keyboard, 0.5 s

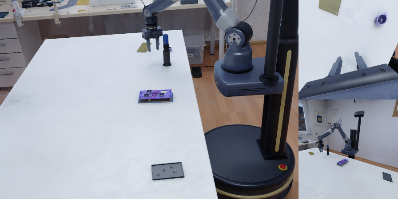R -39 826 1978, 0 100 0, 92 0 39, 42. Base. Camera 900, -4 51 86, 100 8 0

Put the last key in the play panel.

> d69 f13 w84 e21
